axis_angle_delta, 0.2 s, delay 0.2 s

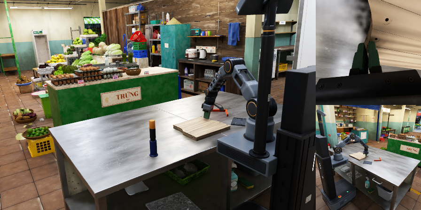R 586 -117 805, 15 9 -98, -49 87 0, 6. Base. Camera -700 1111 1415, 81 -51 -28, -54 -84 -4

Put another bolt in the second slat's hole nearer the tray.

position: -0.1 0.0 -0.3; gripper: 2.1
base: 0.0 0.0 0.0
